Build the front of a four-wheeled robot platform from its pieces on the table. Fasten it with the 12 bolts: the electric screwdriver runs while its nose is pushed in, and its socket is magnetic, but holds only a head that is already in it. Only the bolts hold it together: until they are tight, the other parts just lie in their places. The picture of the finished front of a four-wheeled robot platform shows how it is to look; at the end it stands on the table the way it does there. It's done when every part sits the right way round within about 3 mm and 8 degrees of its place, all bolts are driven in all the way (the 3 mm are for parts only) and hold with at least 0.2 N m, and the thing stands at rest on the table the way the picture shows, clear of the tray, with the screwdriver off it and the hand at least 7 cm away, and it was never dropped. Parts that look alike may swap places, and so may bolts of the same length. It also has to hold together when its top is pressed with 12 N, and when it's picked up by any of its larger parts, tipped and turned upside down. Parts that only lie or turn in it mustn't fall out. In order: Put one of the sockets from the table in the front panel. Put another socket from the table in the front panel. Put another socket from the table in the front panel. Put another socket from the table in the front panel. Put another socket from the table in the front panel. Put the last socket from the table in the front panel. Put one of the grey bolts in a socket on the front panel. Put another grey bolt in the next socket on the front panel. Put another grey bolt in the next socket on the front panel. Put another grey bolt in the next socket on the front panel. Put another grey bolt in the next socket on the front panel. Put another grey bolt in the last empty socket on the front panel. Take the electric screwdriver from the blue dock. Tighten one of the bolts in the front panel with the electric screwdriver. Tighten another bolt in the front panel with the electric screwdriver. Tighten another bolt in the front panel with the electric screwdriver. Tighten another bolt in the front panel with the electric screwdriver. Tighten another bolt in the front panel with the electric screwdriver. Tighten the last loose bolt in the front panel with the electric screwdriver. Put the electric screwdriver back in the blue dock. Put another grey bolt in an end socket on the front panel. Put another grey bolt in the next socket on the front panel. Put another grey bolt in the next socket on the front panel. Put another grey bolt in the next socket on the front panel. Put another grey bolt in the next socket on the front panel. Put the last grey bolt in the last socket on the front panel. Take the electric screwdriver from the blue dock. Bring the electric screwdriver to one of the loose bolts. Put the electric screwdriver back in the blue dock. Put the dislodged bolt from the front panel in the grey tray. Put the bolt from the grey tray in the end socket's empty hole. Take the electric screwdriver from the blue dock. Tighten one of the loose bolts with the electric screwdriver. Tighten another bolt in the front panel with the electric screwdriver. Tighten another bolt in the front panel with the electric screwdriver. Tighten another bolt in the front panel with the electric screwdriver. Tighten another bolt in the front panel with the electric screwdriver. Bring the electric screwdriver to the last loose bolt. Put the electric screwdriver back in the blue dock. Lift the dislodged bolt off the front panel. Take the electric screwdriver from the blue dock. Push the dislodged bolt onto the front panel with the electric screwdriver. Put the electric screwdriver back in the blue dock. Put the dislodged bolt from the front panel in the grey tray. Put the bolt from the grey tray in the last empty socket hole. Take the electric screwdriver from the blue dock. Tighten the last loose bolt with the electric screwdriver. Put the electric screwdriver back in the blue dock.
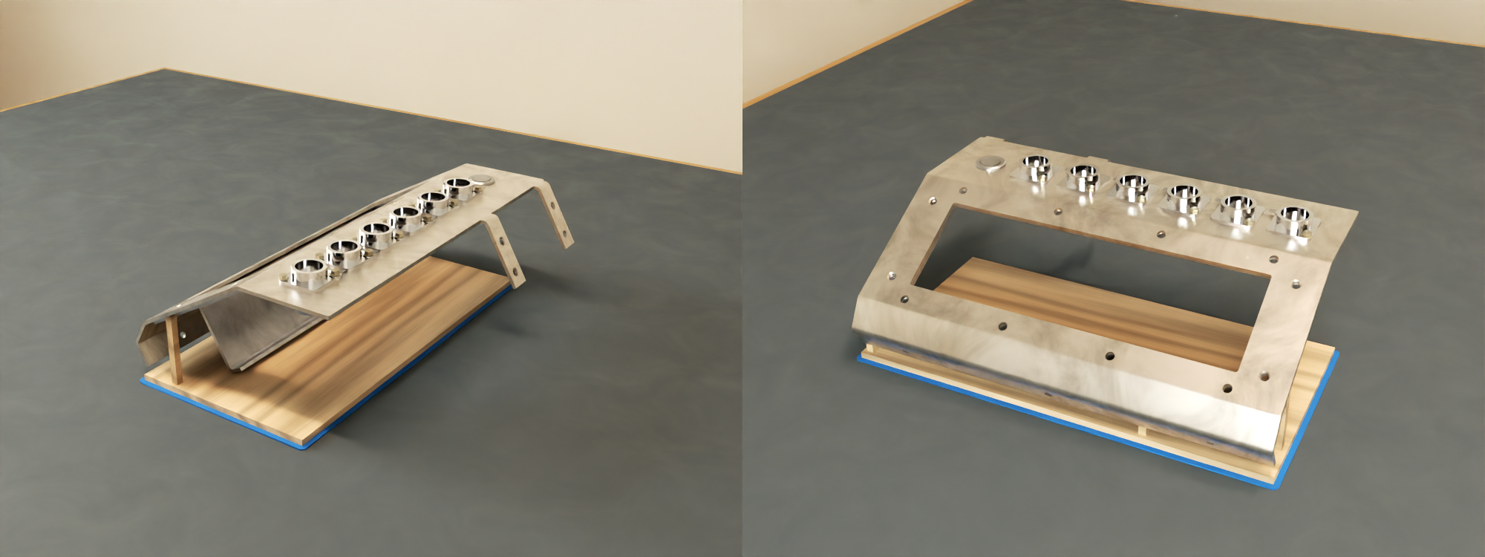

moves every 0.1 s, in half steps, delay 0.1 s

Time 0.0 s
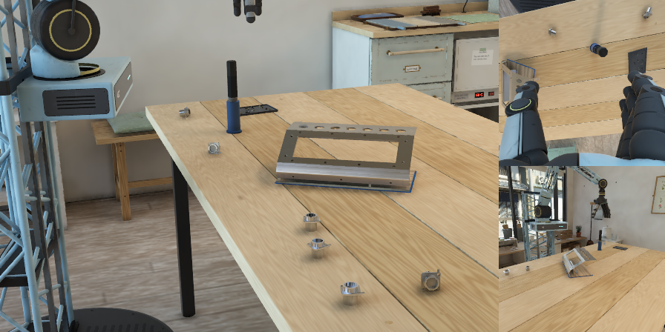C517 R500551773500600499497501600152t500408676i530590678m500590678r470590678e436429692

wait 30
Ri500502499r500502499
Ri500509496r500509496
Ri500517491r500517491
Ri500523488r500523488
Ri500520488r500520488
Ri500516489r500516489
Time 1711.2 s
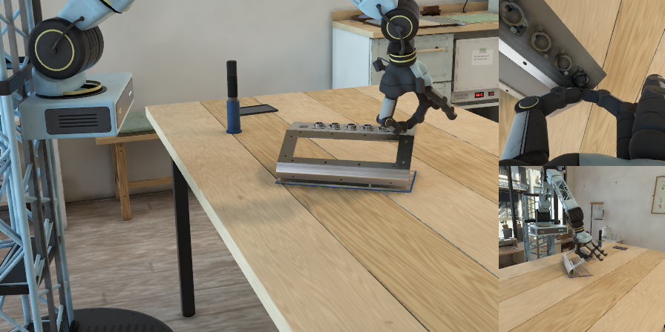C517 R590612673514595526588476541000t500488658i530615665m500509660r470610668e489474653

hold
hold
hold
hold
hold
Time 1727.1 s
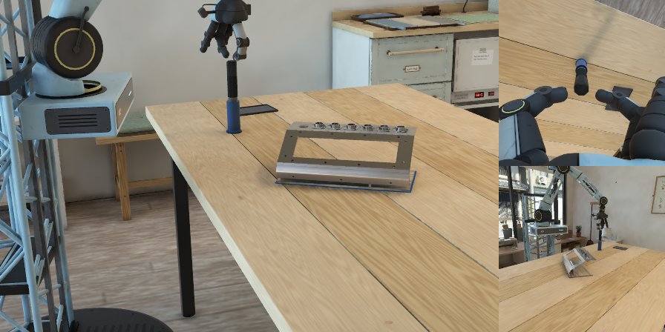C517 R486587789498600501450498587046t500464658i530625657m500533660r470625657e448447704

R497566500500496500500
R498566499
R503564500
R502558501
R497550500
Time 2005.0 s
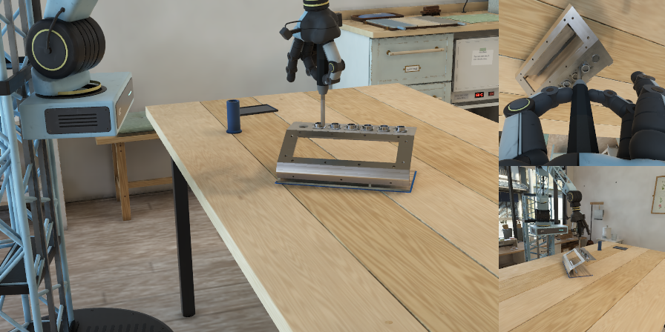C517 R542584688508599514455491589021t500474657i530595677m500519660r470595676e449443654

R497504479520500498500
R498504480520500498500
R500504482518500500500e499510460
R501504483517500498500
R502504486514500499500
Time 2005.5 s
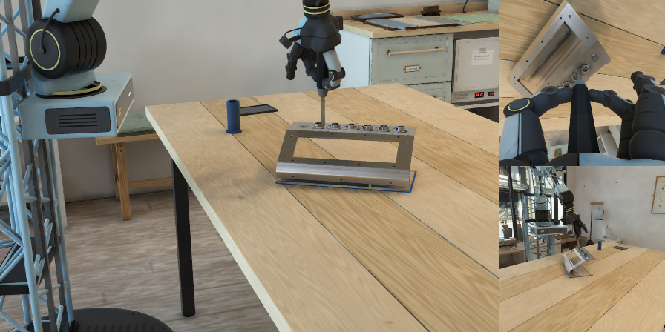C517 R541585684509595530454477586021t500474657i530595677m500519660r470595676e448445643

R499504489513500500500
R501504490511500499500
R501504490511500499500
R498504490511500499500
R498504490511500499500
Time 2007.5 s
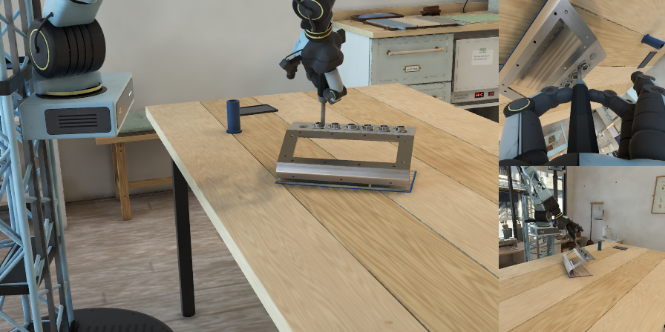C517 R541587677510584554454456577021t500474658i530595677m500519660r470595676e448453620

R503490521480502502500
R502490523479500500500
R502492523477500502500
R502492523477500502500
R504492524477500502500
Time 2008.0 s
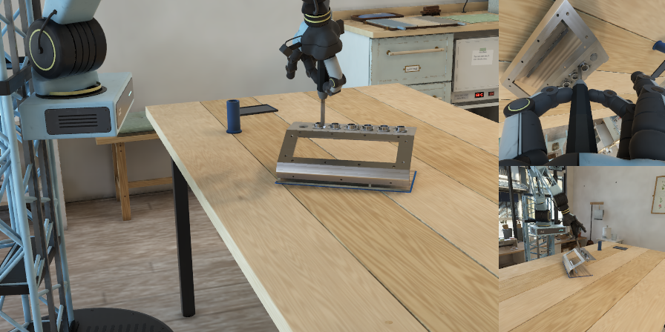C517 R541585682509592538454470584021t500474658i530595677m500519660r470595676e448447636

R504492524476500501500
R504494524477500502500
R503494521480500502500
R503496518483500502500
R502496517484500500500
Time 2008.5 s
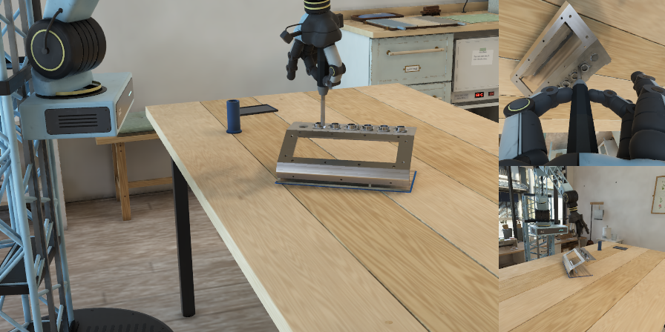C517 R542584687508598519455486588021t500474658i530595677m500519660r470595676e449444651

R501498514487500500500
R501500508
R499502502497500500500
hold
hold
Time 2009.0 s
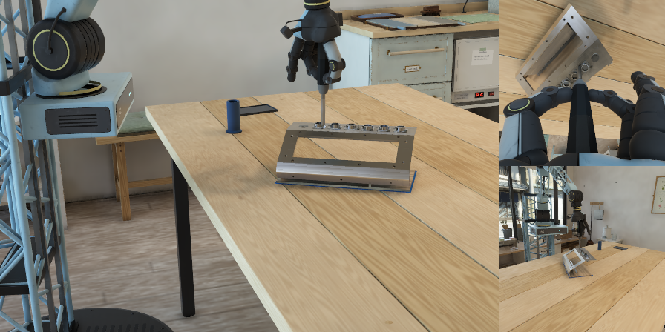C517 R542584690508599511455494589021t500474658i530595677m500519660r470595676e449443657

hold
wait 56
R500500500
R499498502498500499500
R499494502
R499490502498500499500
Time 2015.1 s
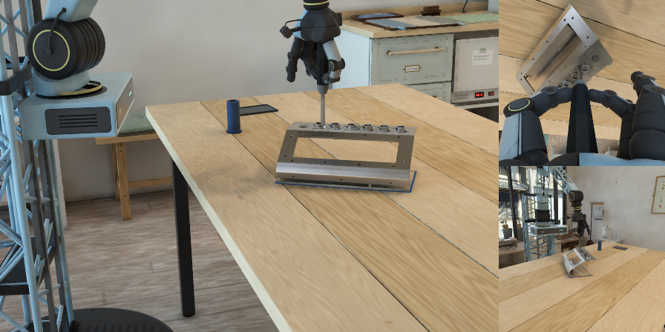C517 R542584690508599510454495589021t500474658i530595677m500519660r470595676e449443657

R503488500
R512490495t500513494
R518494491
R512496495
hold
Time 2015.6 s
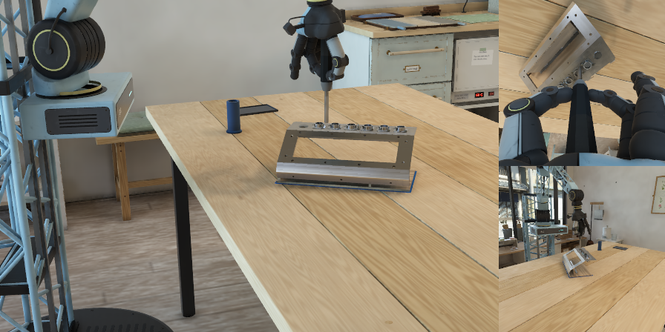C517 R544582689508599509454495589021t500474658i530595677m500519660r470595676e449443657

hold
hold
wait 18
Rm500480490
hold
hold
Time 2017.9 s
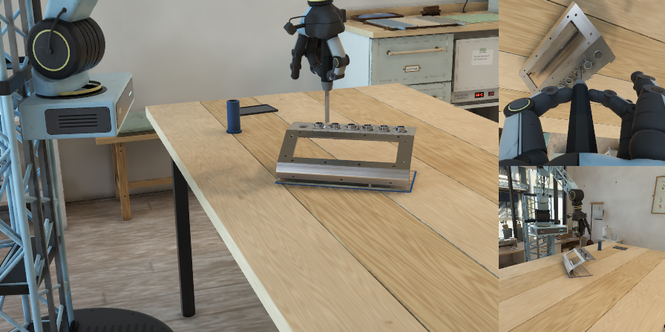C517 R544582689508599509454495589021t500474658i530595677m500519660r470595676e450443657

Rm500480489
hold
hold
hold
hold
hold
hold
hold
hold
hold
hold
hold
hold
hold
hold
hold
hold
hold
hold
hold
hold
hold
hold
hold
hold
hold
hold
hold
hold
hold
hold
hold
hold
hold
hold
hold
hold
hold
hold
hold
hold
Rm500479488
hold
hold
hold
hold
hold
hold
hold
hold
Rt500512494
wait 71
R496498499
R492498501502500501500
R489498504503500503500
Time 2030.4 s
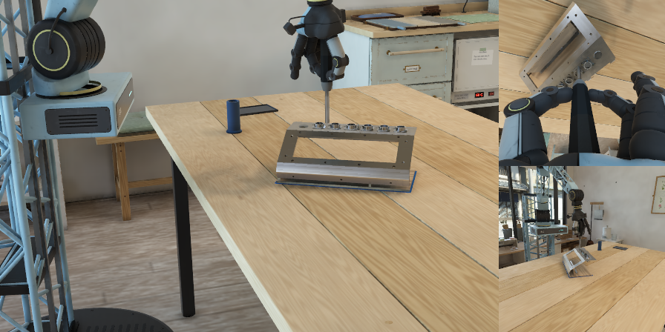C517 R544582689508599509454495589021t500474658i530595677m500519660r470595676e449443657

R489498504
R493500502
R497502500
R500504500
R500504500
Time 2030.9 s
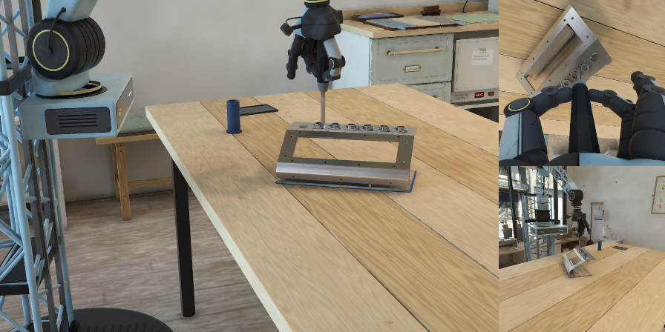C517 R542583690507599511455494589021t500474658i530595677m500519660r470595676e449443657

R500502500
R500502500
hold
R500500500
R500500500
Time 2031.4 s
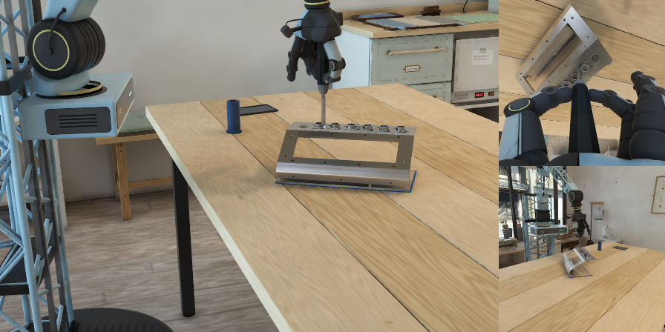C517 R542584690507599511454494589021t500474658i530595677m500519660r470595676e449443657

hold
hold
hold
hold
hold
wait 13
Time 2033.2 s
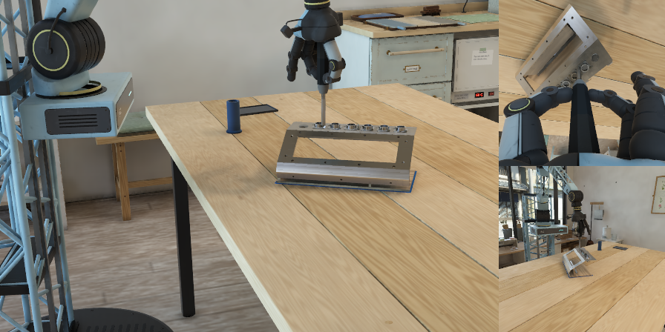C517 R542584690507599511454494589021t500474658i530595677m500519660r470595676e450443657

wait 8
Rt500512495
hold
hold
Rm500479487
hold
hold
Rm500479488
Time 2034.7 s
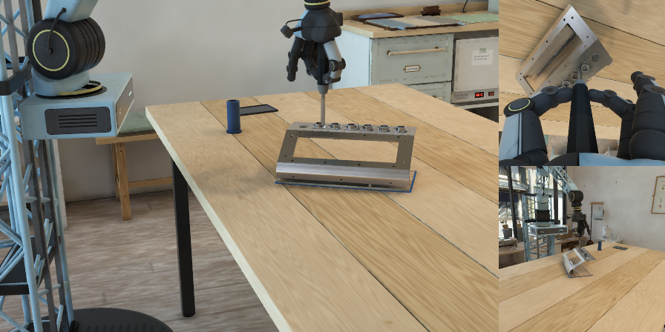C517 R542584690507599511454494589021t500474658i530595677m500519660r470595676e450443657

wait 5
Rt500512494
hold
hold
hold
R494500501501500496500
R487502500502500488500
R482502493507500485500
R486502486515500489500
R495502481517500496500
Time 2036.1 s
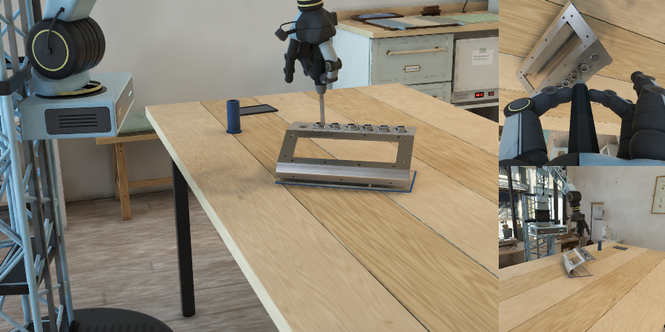C517 R540584690514598513454495589021t500474658i530595677m500519660r470595676e445441656

R508500484513498506500m500480488
R516498490510498513500m500479488
R519498495506498518500
R518498500500498518500
R519498505496500517500
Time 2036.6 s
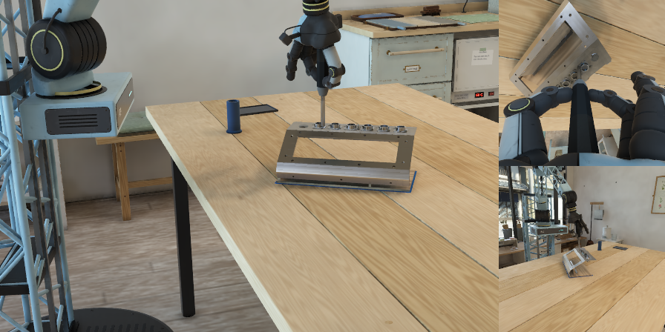C517 R542584686507597523454483587021t500474658i530595677m500519660r470595676e449444648

R516500508490500515500
R514500512487500513500
R509498518485498508500
R505498519483498504500
R497498519482500500500
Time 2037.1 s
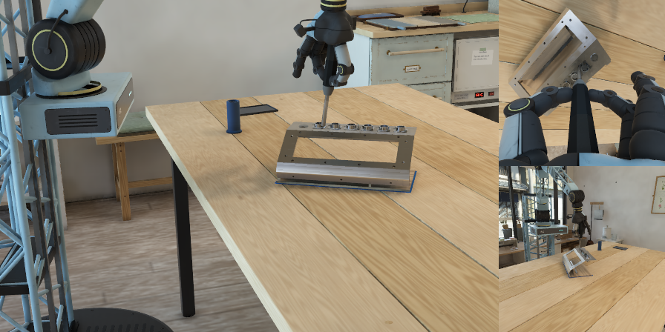C517 R545585689495599515456485588021t500474658i530595677m500519660r470595676e458448652

R493498518481500495500
R489500517485498490500
R487500513487498487500
R485498508490498484500
R482498506494498482500
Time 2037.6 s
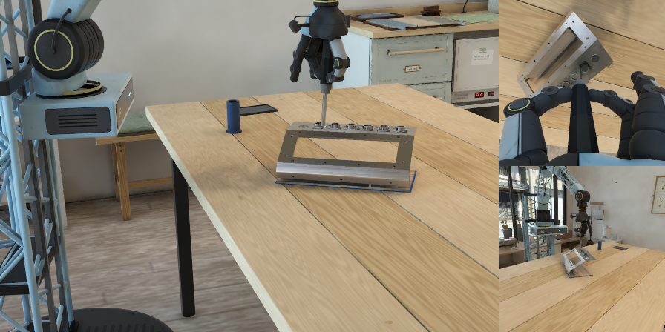C517 R544585693500600500454500589021t500474658i530595677m500519660r470595676e456446661

R482498500501500483500
R481498495506500484500
R482498490510498485500
R485498487513498487500
R491498482515498492500
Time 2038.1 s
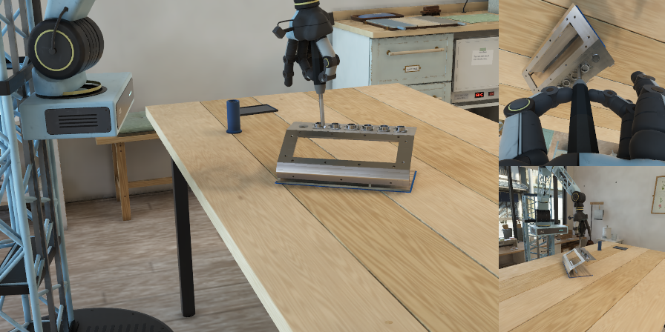C517 R540585693516599502454506589021t500474658i530595677m500519660r470595676e445441663

R497500482517498496500
R500498482518500500500
R505496481517500504500
R512496486512500510500
R518498497504500517500
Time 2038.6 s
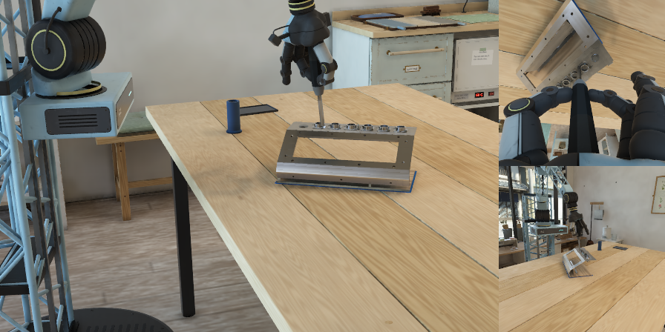C517 R539584688518597516454494588021t500474658i530595677m500519660r470595676e442440654

R516498508494498516500
R513498516487500513500
R506498515486500507500
hold
hold
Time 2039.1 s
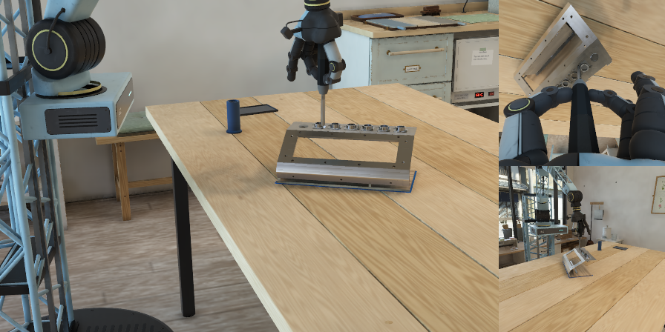C517 R542584690507599512454493589021t500474658i530595677m500519660r470595676e450444655

hold
hold
hold
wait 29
R501498498
hold
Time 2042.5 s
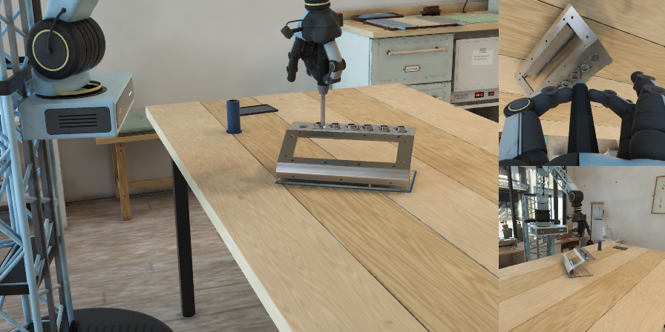C517 R542584690507599511454493589021t500474658i530595677m500519660r470595676e450444656

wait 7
Rm500480488
R500500500
R499504502
R499506502
R498508499m500480489
hold
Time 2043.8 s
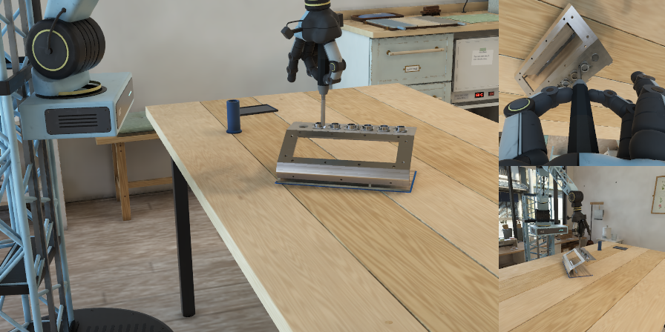C517 R542585690507599511454494589021t500474657i530595677m500519660r470595676e450444656

hold
hold
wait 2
R500506500
hold
hold
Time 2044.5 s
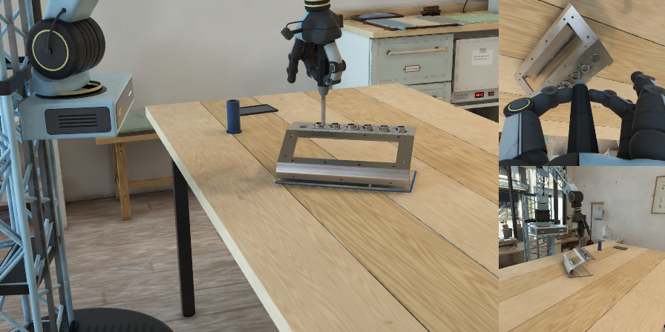C517 R542585690507599511454494589021t500474657i530595677m500519659r470595676e451444656

hold
hold
hold
hold
hold
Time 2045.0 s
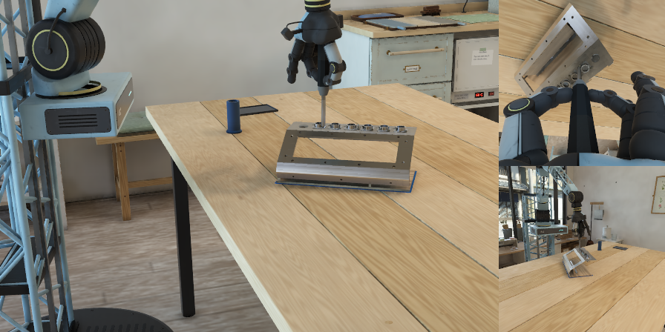C517 R542585690507599511454494589021t500474657i530595677m500519659r470595676e451444655

R500506500
hold
hold
hold
R498506499
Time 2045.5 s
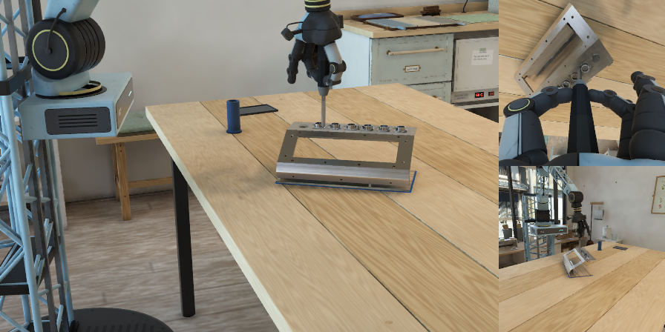C517 R542585690507599511454494589021t500474657i530595677m500519659r470595676e451444655

hold
R500506500
hold
hold
hold
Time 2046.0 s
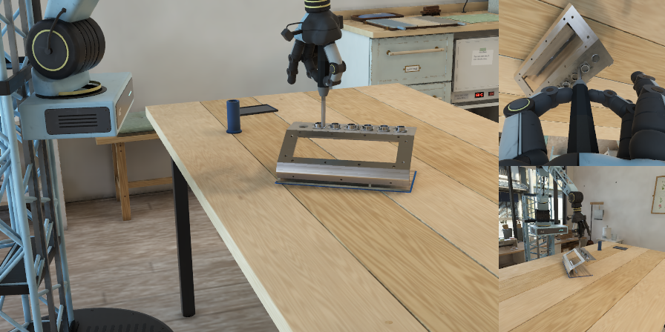C517 R542586690507599511454494589021t500474657i530595677m500519659r470595676e451444655

hold
R500506500
hold
hold
hold
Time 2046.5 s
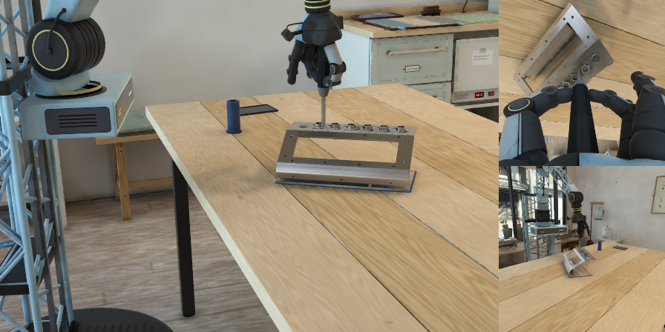C517 R542586690507599511454494589021t500474657i530595677m500519659r470595676e451444655

hold
hold
hold
R498506499
hold
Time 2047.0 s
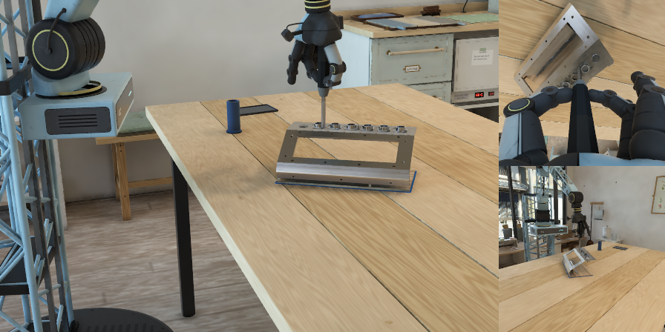C517 R542586690507599511454494589021t500474657i530595677m500519659r470595676e451444655

hold
hold
hold
R500506500
hold
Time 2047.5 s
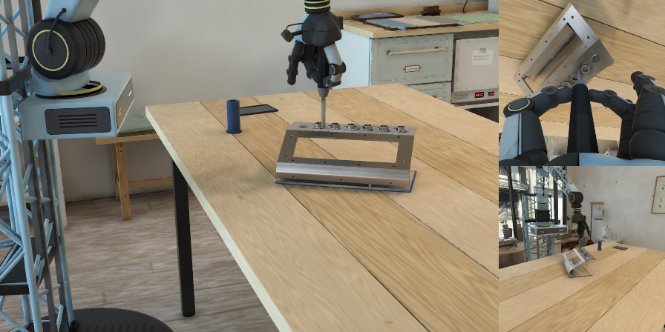C517 R542586690507599511454494589021t500474657i530595677m500519659r470595676e451444655

hold
hold
R500506500
hold
hold
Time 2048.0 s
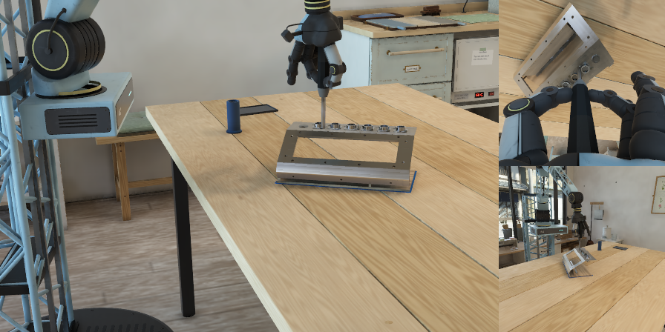C517 R542586690507599511454494588021t500474657i530595677m500519659r470595676e451444655

hold
hold
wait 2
R500502500
R499500502
R499500502
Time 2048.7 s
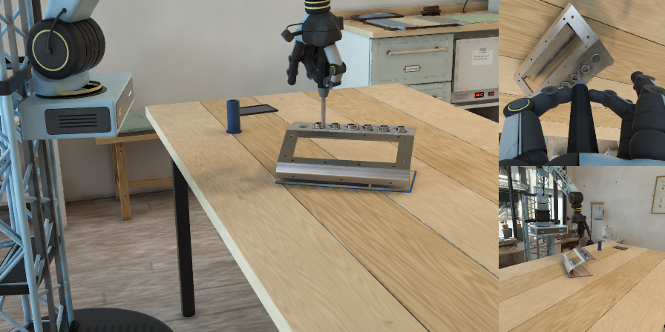C517 R542586690507599511454494589021t500474657i530595677m500518659r470595676e451444655

R500498500
R500498500
R500498500
R500496500
R500494500
hold
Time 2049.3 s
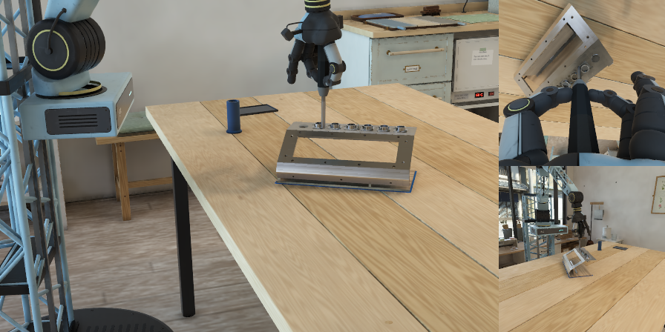C517 R542586690507599511454493589021t500474658i530595677m500519660r470595676e451444655

R500492500
R500492500
R500492500
R500494500
R498494499
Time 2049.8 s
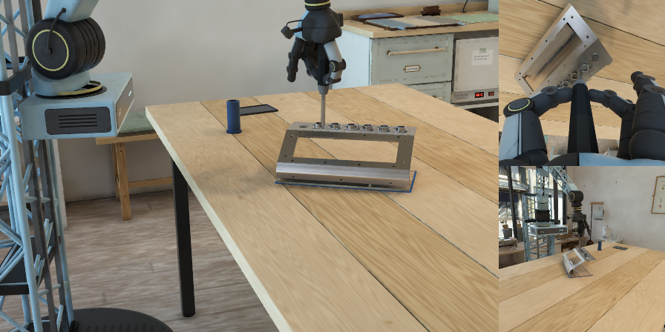C517 R542584690507599511454493589021t500474658i530595677m500519660r470595676e450444656

hold
hold
hold
R500498500
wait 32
R500494500
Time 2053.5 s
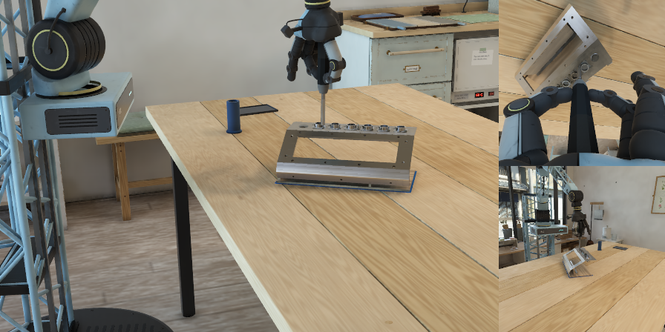C517 R542584690507599511454493589021t500474658i530595677m500519660r470595676e450443656

R501488498
R510484498
R523484498
R533490499
R539496496
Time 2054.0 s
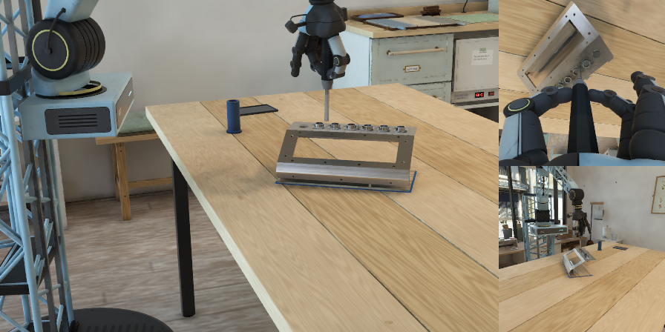C517 R545581690507599511454493589021t500474658i530595677m500519660r470595676e450444655

R541500495498500499500e526514503
R542500493500500497500
R541500495
R541498495
R541498495
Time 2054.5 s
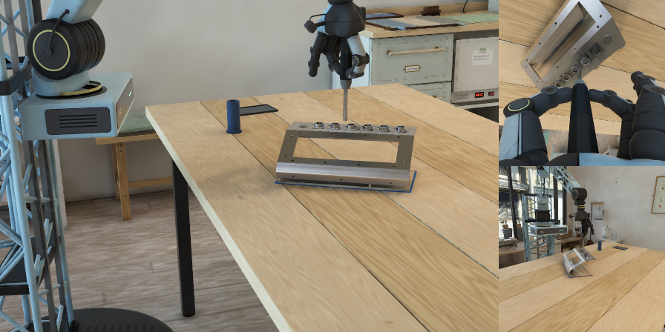C517 R557581688507599511454494589021t500474658i530595677m500519660r470595676e457448655

R542498496
R539500496
R535502498
R524500499
R515498497
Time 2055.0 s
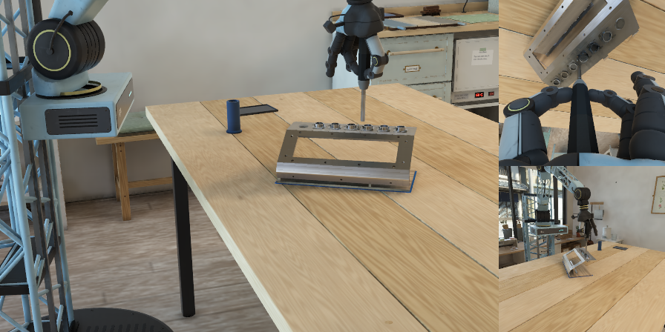C517 R567582688507599511454494589021t500474658i530595677m500519660r470595676e465453654

R507496498
hold
R500498500
R500498500
hold
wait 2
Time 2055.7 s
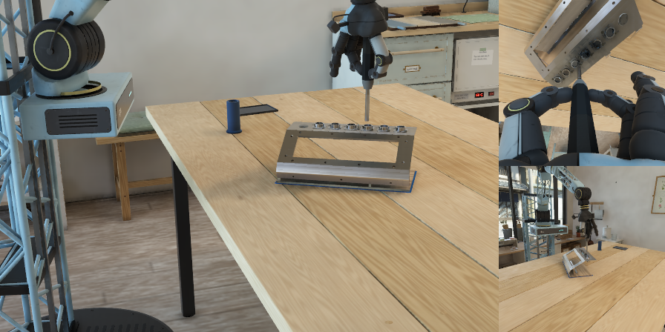C517 R569582688508599511454494589021t500474658i530595677m500519660r470595676e467454654

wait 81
R498498499
R494498498
R488498498
R484498497500500497500
R484500497
R484500497
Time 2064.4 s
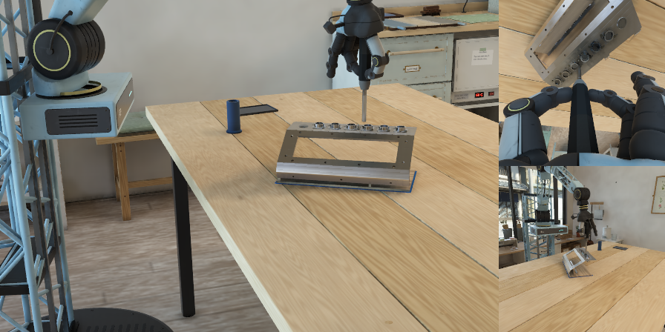C517 R566582687509599511454495589021t500474658i530595677m500519660r470595676e465453654

R487500500
R492500501
R497498500
hold
hold
hold
